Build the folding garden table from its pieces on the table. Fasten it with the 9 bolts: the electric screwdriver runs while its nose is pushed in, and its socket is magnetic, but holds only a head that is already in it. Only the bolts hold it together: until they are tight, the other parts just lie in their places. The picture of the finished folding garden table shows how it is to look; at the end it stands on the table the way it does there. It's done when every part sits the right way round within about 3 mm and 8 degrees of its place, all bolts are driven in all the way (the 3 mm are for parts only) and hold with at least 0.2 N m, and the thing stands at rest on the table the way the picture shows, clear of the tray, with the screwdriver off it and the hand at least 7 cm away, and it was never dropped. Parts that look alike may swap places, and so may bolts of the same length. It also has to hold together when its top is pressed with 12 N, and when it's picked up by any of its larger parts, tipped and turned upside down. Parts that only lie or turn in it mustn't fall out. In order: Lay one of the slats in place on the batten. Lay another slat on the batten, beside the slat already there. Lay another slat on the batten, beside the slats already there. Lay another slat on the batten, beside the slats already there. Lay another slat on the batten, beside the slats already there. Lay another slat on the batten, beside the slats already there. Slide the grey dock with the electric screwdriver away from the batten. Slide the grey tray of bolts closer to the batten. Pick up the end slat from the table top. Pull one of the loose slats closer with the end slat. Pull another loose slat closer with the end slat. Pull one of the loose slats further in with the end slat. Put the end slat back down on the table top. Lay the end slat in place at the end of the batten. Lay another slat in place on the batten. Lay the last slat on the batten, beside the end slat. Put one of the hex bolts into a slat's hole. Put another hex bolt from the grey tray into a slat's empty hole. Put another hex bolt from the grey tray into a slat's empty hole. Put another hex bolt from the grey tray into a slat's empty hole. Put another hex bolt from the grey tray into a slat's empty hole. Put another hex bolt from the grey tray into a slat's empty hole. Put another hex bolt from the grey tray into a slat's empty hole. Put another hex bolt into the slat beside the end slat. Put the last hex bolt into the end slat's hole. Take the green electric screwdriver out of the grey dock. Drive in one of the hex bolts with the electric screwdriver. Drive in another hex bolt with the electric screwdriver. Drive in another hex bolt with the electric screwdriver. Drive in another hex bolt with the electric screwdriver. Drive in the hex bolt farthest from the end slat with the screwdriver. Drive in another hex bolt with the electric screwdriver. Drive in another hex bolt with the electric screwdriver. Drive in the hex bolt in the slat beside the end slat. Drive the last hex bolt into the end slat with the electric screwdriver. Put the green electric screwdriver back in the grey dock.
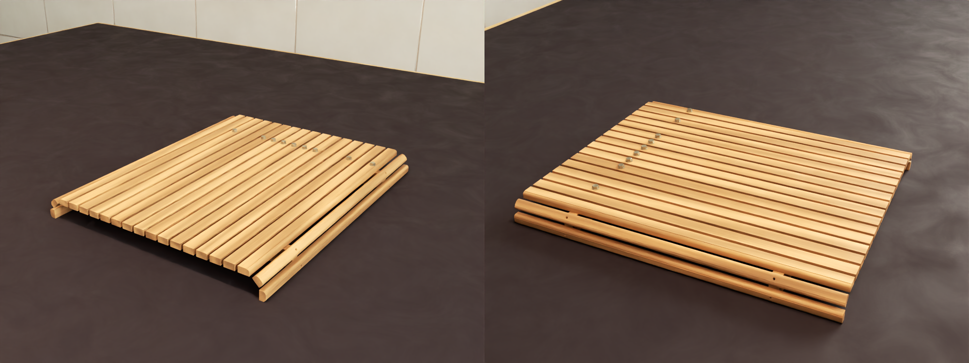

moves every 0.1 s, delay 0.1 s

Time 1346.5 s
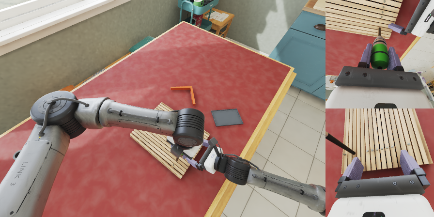C557 R533658296435554553564502577094e633612237 L513625288502600497578496437037e432580297 E500558

hold
L500505500
hold
hold
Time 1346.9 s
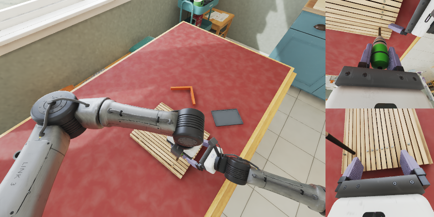C557 R533658296435554553564502577094e633612237 L513625288502600497578496437037e432580297 E500558

hold
hold
hold
hold
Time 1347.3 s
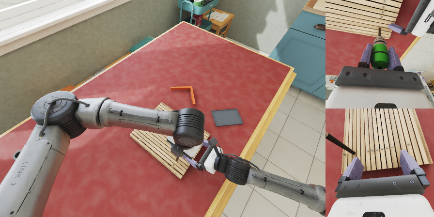C557 R533658296435554553564502577094e633612237 L513625288502600496578496437037e432580297 E500558

hold
hold
hold
hold
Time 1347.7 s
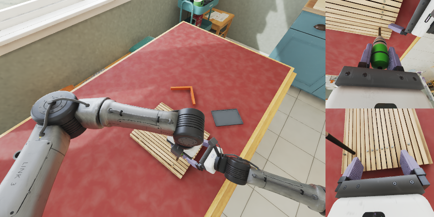C557 R533658296435554553564502577094e633612237 L513625288502600496578496437037e432580297 E500558

hold
hold
hold
hold
